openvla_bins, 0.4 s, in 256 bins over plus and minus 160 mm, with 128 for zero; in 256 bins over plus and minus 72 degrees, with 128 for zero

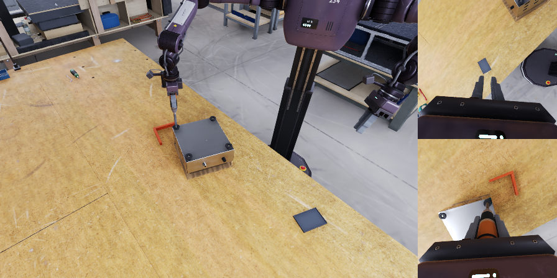R -161 -169 1175, -1 71 70, -16 -69 70, 32. L 505 -37 861, -39 77 51, 20 -47 86, 15. Base. Camera 1748, 0 -71 -70

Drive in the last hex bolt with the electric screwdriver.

130 128 129 128 128 128 1 128 128 128 128 128 128 36 128 128 128
